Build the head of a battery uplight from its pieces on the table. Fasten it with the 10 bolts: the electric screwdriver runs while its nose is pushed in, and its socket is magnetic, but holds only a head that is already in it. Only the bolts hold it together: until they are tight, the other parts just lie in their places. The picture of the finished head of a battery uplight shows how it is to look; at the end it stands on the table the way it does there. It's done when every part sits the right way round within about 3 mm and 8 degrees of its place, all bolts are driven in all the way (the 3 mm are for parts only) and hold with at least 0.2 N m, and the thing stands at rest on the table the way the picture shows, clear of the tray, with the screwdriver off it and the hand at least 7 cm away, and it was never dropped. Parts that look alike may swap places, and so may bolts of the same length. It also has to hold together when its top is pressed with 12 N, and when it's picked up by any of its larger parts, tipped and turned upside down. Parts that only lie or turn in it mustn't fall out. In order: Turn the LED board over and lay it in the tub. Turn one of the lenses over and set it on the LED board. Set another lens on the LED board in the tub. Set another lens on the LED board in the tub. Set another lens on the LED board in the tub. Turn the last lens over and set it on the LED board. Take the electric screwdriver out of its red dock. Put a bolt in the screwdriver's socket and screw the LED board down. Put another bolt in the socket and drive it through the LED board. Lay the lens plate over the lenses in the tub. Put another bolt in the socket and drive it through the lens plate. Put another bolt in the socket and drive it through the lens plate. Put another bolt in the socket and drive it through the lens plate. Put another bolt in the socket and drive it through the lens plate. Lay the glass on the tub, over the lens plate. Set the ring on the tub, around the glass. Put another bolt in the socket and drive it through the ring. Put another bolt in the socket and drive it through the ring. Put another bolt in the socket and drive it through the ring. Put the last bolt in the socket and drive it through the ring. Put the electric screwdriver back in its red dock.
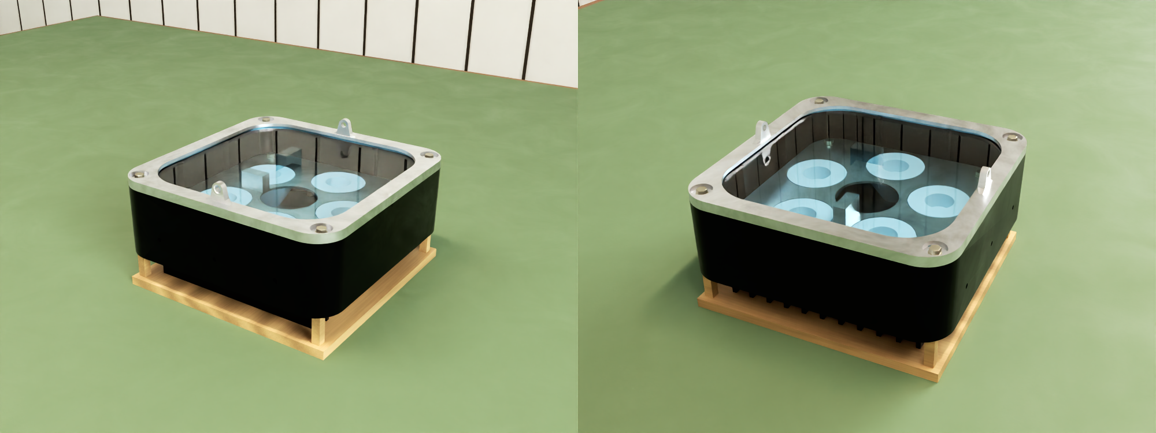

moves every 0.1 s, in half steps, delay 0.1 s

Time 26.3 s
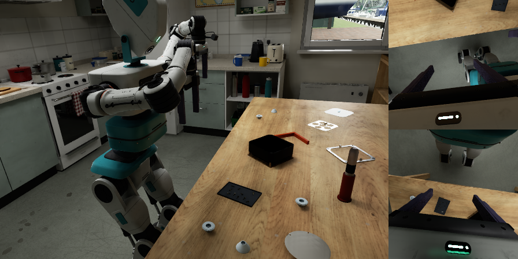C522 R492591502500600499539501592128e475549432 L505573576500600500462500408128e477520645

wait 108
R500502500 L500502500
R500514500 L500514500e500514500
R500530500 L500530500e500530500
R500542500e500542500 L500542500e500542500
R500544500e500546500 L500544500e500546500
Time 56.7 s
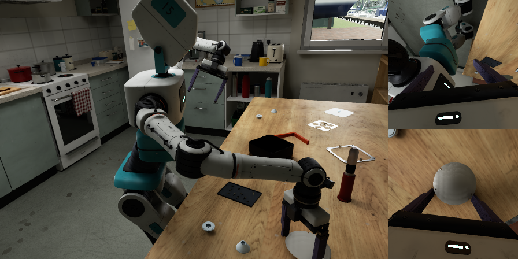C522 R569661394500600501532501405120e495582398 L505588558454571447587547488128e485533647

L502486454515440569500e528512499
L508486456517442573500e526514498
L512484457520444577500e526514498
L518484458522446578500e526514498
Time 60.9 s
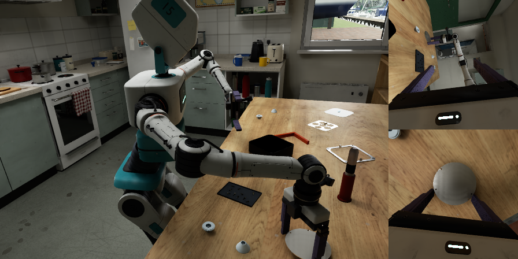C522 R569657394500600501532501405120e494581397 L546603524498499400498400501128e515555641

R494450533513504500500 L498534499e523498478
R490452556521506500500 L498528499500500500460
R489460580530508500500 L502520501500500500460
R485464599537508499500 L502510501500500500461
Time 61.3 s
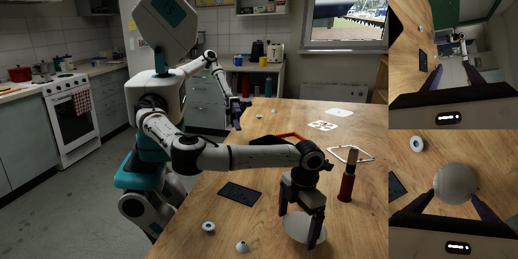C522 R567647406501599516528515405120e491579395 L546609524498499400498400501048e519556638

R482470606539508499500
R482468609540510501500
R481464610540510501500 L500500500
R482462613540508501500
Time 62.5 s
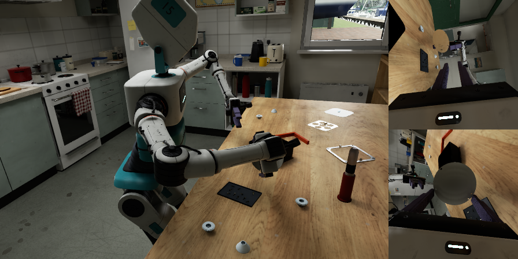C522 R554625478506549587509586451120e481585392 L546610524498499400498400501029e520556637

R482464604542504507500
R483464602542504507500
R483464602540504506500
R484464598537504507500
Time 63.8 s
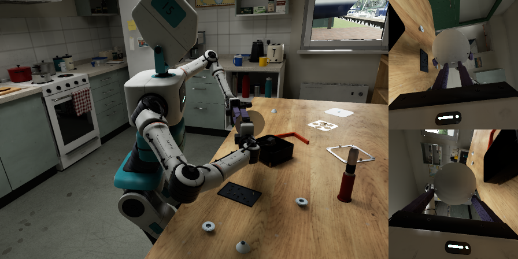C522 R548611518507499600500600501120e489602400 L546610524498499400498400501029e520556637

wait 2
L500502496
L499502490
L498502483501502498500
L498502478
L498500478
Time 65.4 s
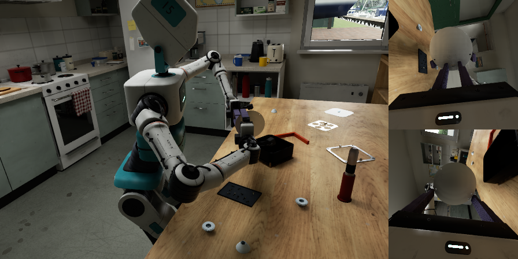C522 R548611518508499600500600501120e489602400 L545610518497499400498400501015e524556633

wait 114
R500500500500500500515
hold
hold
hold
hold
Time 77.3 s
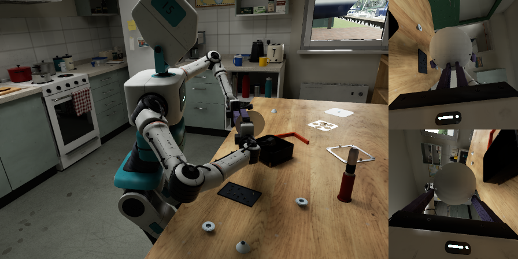C522 R548611518507499600500600501125e489602400 L545610518497499400498400501015e524557633

hold
R501500498
R500500491
R497500480
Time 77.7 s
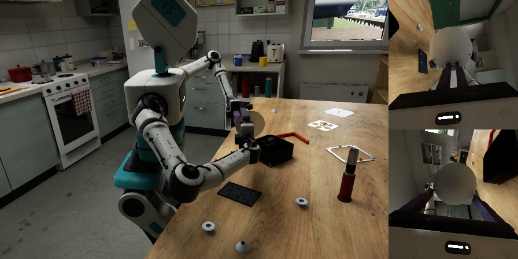C522 R548611517508499600500600501128e489602400 L545610518497500400498400500015e524556633

R495500463 L500500500
R495500450
R496502444 L501500503
R497502446 L501498507
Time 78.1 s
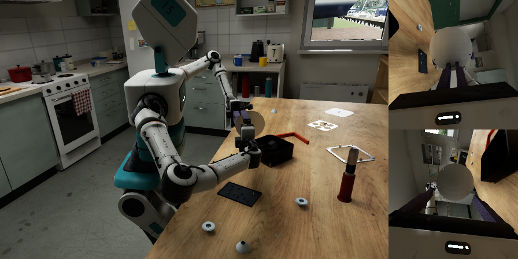C522 R547611507508499600500600501128e483599396 L545610518497500400498400500015e524556633

R497502460 L501498512
R496500473 L500500513
R498500487 L502500513
L502500508
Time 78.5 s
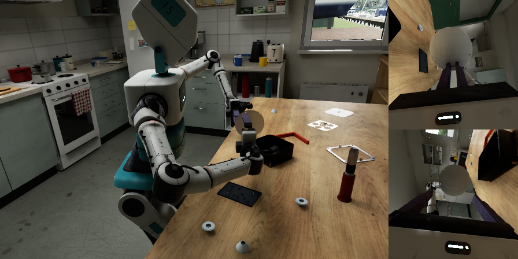C522 R546611500508499600500600501128e479597394 L545610521497499400498400501015e522556634

L500500504
hold
hold
hold
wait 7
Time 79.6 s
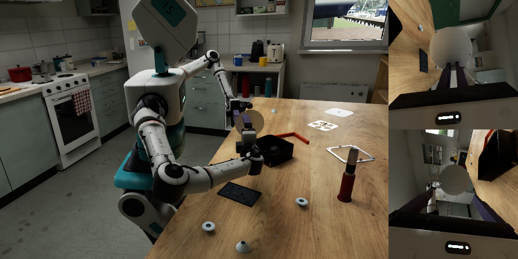C522 R546611500507499600500600501128e479597394 L545610521497500400498400501015e522556634

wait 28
R500502496497500501500
R499504486491500500500
R497508467481500501500
R499514447469500504500
R499520429457500504500
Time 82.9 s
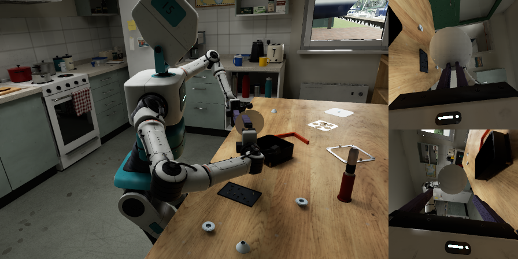C522 R546612495508510599499600490128e476591392 L545610521497500400498400501015e522556634

R499522413448500504500
R500524402444500504500
R502524399441500504500
R501522396441498504500
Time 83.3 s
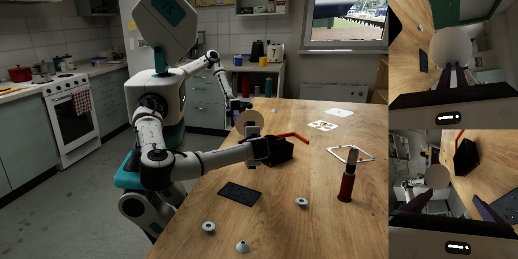C522 R546617475507548588496588453128e472582389 L545610521497499400498400501015e522556634

R501520394441500504500
R502520392441500504500
R499518393441498504500
R499518393441498504500
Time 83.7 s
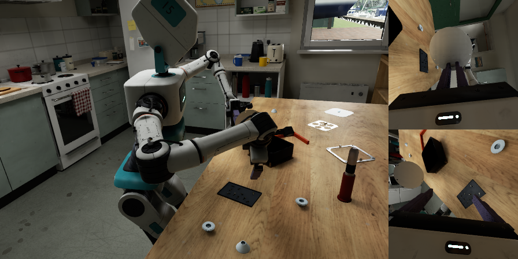C522 R546620452505581558493559419128e474578389 L545610521497500400498400501015e522556634

R499516393441500504500e522482505
R498514399444500506500
R497512410450498505500
R496510427460498503500
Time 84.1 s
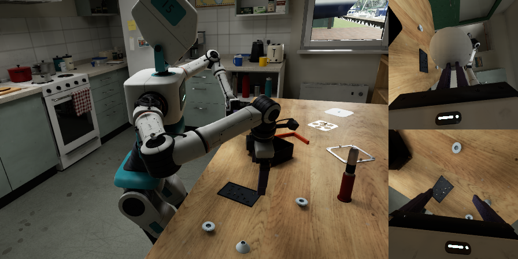C522 R546623429502598520491520402128e477575390 L545610521497500400498400501015e523555634

R499506452473498504500
R499504472483498502500
R499502488
hold
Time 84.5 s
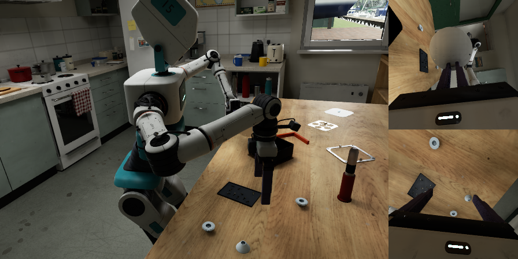C522 R546623419501600501492501400128e479575390 L545610521497500400498400500015e522555634

hold
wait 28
L502500501
L506502506501498498500
L515504515502494496500
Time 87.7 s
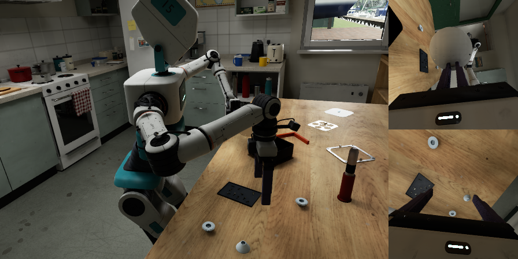C522 R546624419501600501492501400128e479575390 L546611522498500400497400500015e522555635

L524506527502490496500e490494510
L535506537503488495500
L543508546506484494500
L548508558507480492500
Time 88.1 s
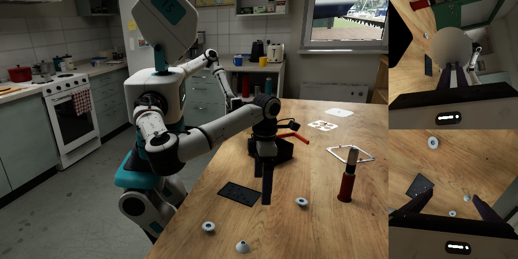C522 R546624419501600501492501400128e479575390 L553612529507503400494400497015e519554638

R500500500 L551506566507478492500e461490531
L550504568508476493500
L547500569509476491500
L546500570511476492500
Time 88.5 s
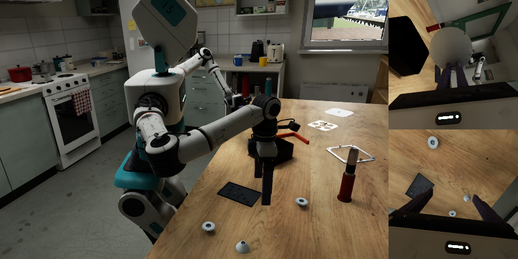C522 R546624419501600501492501400128e479576390 L564613545525508403489401489015e509553645

L542500570511476492500
L538500568511478492500e454492525
L534500568512478495500
L531500564512478495500
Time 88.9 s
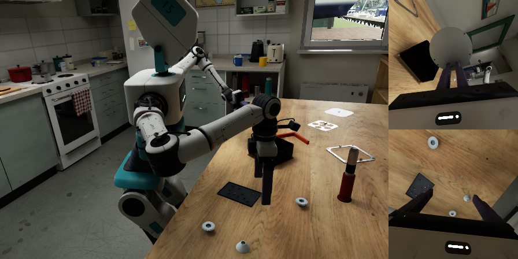C522 R546624419501600501492501400128e479575390 L573613560542515410487403478015e499551651

L526500562513480493500
L523502558513480493500
L521502554512480495500e455508521
L517504552514482496500
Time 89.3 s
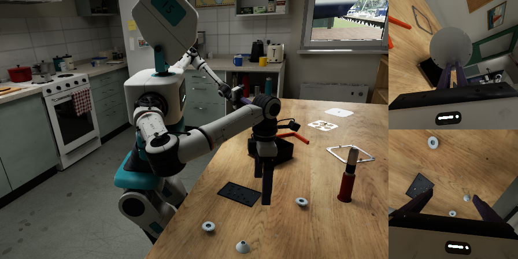C522 R546624419501600501492501400128e479575390 L578613574556521420487406467015e489551656

L515506551516482495500e458508514
L515508549516482495500
L512510545518482496500e461514513
L512514541520484497500e464520512
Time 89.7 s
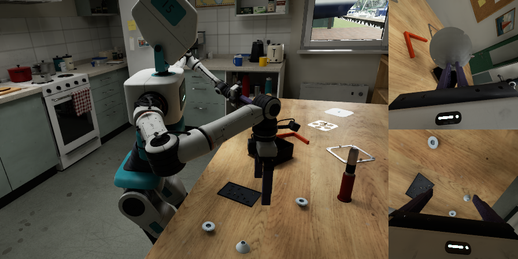C522 R546623419501600501492501400128e479575390 L581615585567529431490412454015e480553659

L512516533520484497500
L509520525522486496500e471536512
L510522515527488496500
L508524502528492499500
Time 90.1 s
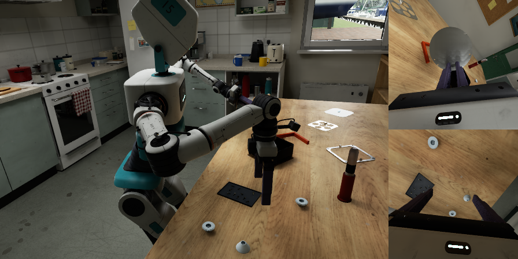C522 R546624419501600501492501400128e479575390 L583619590574538445493422438015e474561661

L507520492522496501500
L505514487516498500500e502550505
L502510483514500499500
L505510478514502499500
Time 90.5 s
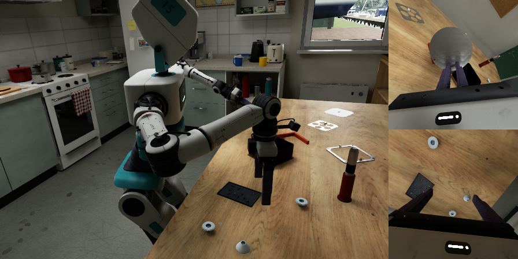C522 R546624419501600501492501400128e479575390 L584623588575545452495432427015e474571662

L504512471517502498500
L504510463517504498500e531538494
Re500498500 L504506459519506499500e539528491
L504504454519508499500
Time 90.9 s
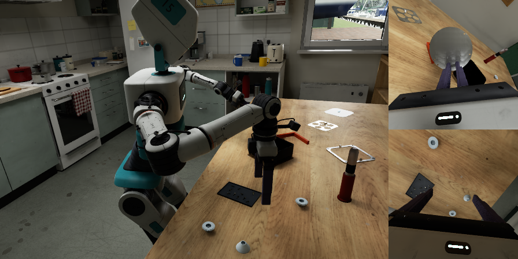C522 R546623420501600501492501400128e479575390 L585625580574551456492442419015e481580661

L501504453517510498500e543524487
L501500453515510497500e545510488
L500498454515510497500
L497498455515512497500e543502484
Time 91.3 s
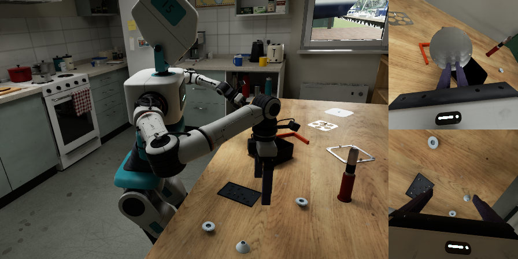C522 R546624419501600501492501400128e479576391 L585626570572556458485453413015e491584658

L496496457515512497500e540492485
L498494462513512498500e538490484
L496496466510510499500e534488487
Re500500500 L497494471511510497500
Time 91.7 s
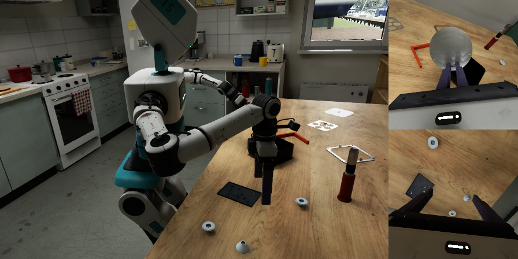C522 R546624419501600501492501400128e479576390 L584626561569559457476462410015e499582654

L497492476511508497500
L497494480508508498500e522484489
L498496483506506497500
L499492486505506498500e514484494
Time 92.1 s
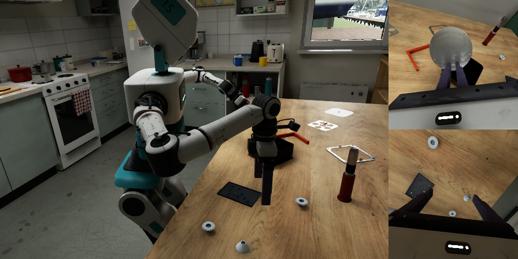C522 R546624419501600501492501400128e479576391 L584624556568560457470469410015e504579652

Re500494500 L499494490505506498500
L499496493504504497500
L498498495503502499500
L499500497503502499500
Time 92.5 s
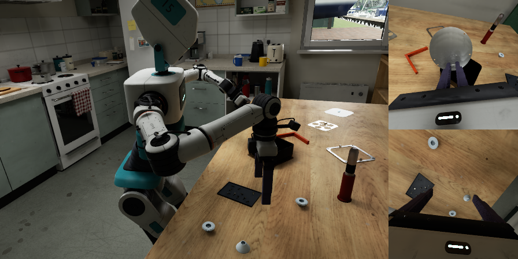C522 R546624419501600501492501400128e479575390 L583624554567561457467473410015e506577651

L501496498
hold
hold
hold
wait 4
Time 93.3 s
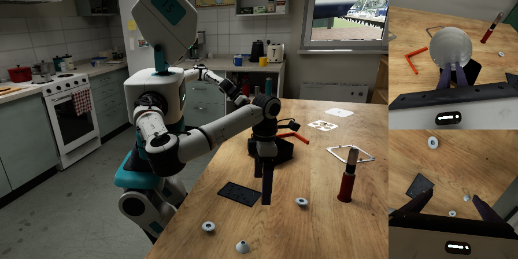C522 R546624419501600501492501400128e479575390 L584623554567561457466473410015e506577651

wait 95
L500502500504502502500
L499504497509504505500
L499508493519510508500
L499514490527516512500e539470473
